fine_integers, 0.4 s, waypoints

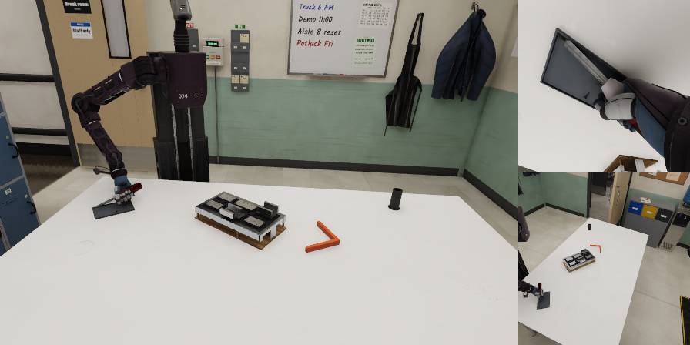R 229 -333 33, 97 -1 -24, -23 16 -96, 0, tips 30 55 85, 16 29 61, 4 28 61, -7 23 58, -18 23 57. Base. Camera 1461 -366 671, -81 43 -41, 46 89 2
22887,-33275,3334,-12449,14745,-9872,0,3037,5495,8499,1636,2902,6072,435,2764,6073,-739,2339,5755,-1786,2320,5681,0,0,0

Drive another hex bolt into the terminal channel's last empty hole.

22748,-33052,3079,-12744,15057,-9351,0,2852,5858,8284,1819,3827,4392,398,3667,4672,-912,3643,4659,-1786,3420,3581,-1,-1,-1
